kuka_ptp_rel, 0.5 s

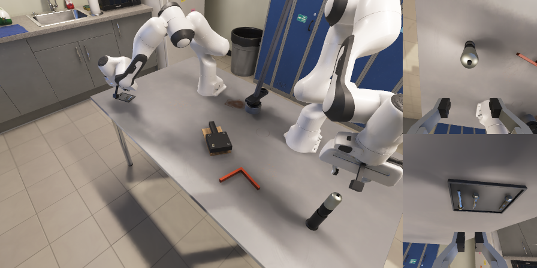R joints 21 48 -50 114 18 51 114, 524 -662 70, -40 -21 -89, 47 -88 0, 14. L joints -40 -18 4 146 2 52 -22, 405 603 282, 0 0 -100, 25 -97 0, 56. Camera 1023 556 841, -51 -51 -69, -72 69 2

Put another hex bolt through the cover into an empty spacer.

R: PTP_REL {A1 -0.27, A2 1.95, A3 -0.82, A4 -1.85, A5 0.88, A6 1.67, A7 -0.01}
R: GRIP(23.2)
